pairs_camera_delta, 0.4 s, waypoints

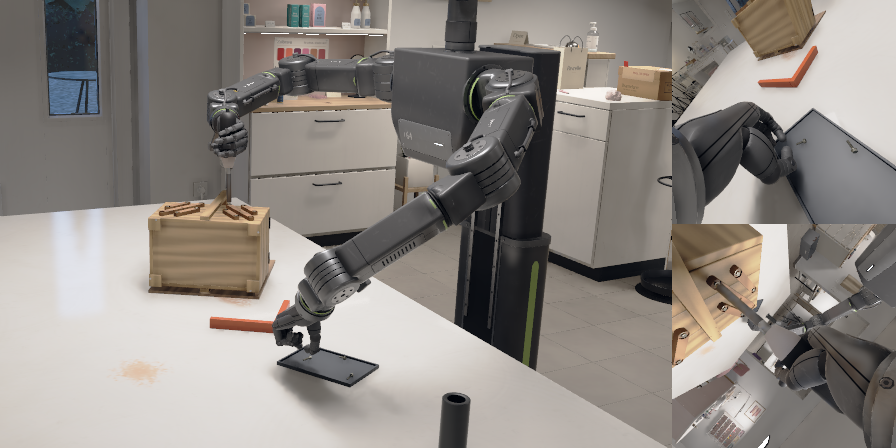R -246 -152 1808, -41 41 -81, 90 30 -31, 0, tips 13 39 102, 17 47 104, 5 28 97, -11 39 103, -24 40 91. L -56 219 1484, 8 92 39, 74 21 -64, 2, tips 14 -29 91, 15 -50 92, 5 -36 62, -8 -34 55, -18 -34 48. Base. Camera 622, 4 -97 -26

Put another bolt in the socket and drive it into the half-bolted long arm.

R: position x=+1 y=+0 z=+0 rotation rx=+0.1 ry=+0.2 rz=-0.3 thumb thumb_x=-3 thumb_y=+12 thumb_z=-5 index index_x=+0 index_y=-9 index_z=-3 middle middle_x=+1 middle_y=+0 middle_z=+0 little little_x=+1 little_y=-2 little_z=-1 | L: position x=-1 y=+0 z=-1 rotation rx=+2.1 ry=-2.7 rz=-2.7 grip=+1 thumb thumb_x=+0 thumb_y=+1 thumb_z=+0 index index_x=+0 index_y=+0 index_z=+0 middle middle_x=+0 middle_y=+0 middle_z=+0 ring ring_x=+0 ring_y=+0 ring_z=+0 little little_x=+0 little_y=+1 little_z=+1 | base forward=+0 left=+0 turn_left=+0.0
